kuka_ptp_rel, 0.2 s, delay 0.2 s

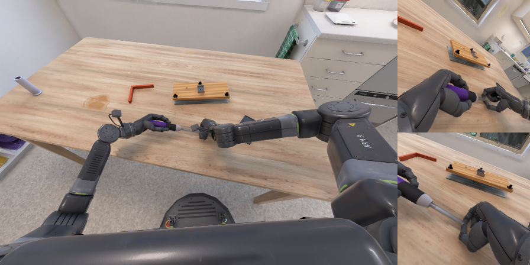R joints 77 35 -107 116 19 -62 118, 448 -33 -1, 5 37 -93, 100 -9 1, 0, tips 18 42 106, 20 50 108, 6 45 63, -10 43 56, -22 42 51. L joints 13 30 -11 102 83 -55 32, 462 117 62, -14 -93 -33, -98 9 18, 23, tips 16 -26 124, 24 -64 125, 6 -64 125, -10 -43 56, -22 -42 51. Torso joints 244. Base. Head -3 53. Camera 107 -4 558, 53 -4 -85, -6 -100 1

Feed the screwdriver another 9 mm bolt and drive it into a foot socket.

L: GRIP(7.7)
L: SET_thumb({thumb_x -1.1, thumb_y 0.0, thumb_z 0.0})
